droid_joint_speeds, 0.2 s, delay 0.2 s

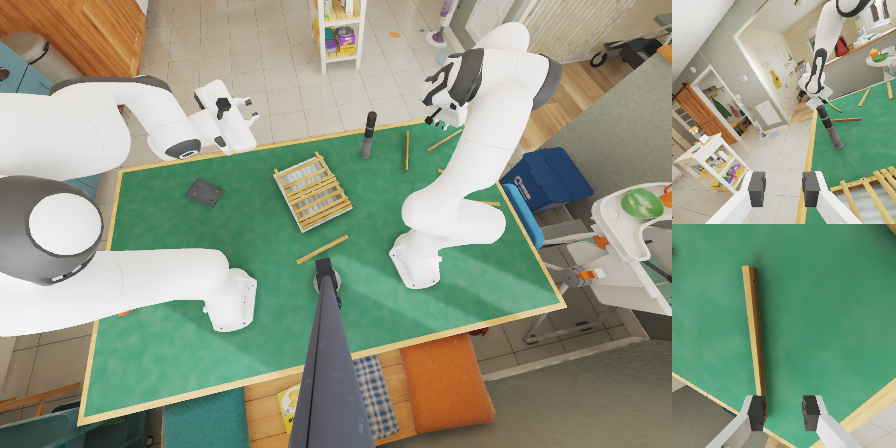R joints -26 38 -1 102 -15 51 -129, 596 -666 68, -25 -11 -96, 89 37 -28, 30. L joints 6 -15 4 150 113 70 -169, 507 125 379, 34 -94 1, -81 -30 -50, 30. Camera -105 -11 887, 35 -7 -93, -21 -98 0

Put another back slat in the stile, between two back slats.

[-0.31, -0.31, 0.24, 0.80, 0.29, -0.81, -0.28, 0.74, 0.00, 0.00, 0.00, 0.00, 0.00, 0.00, 0.00, 0.62]
